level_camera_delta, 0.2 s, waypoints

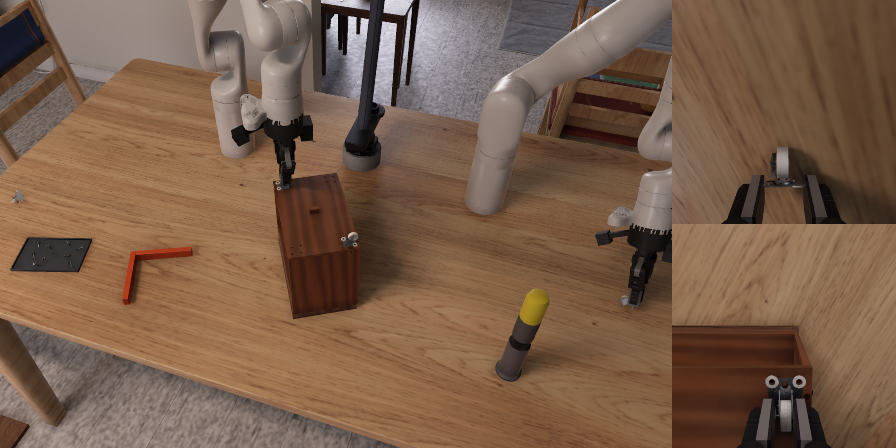R -98 747 880, -3 100 0, -21 0 98, 11. L 620 932 724, -3 89 -45, 61 37 70, 24. Camera 967, 0 71 70, 100 -1 0

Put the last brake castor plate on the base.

R500501500500500500511 L500500500500500500490
